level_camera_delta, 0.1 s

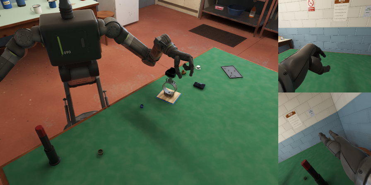R -484 595 461, 95 32 4, 13 -26 -96, 49, tips 69 88 86, 34 146 93, 6 157 98, -23 147 95, -49 121 85. L 218 553 793, 8 65 -76, -85 44 28, 21, tips 15 -21 125, 15 -71 126, 6 -44 74, -10 -40 66, -21 -39 59. Base. Camera 835, 0 64 77, 100 0 0

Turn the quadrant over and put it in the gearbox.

R489490506489518515499t500500500i500500500m500500500r500501498l499502497 L525513534504489507487t501487497i502518496m500500498r500500498l500500498
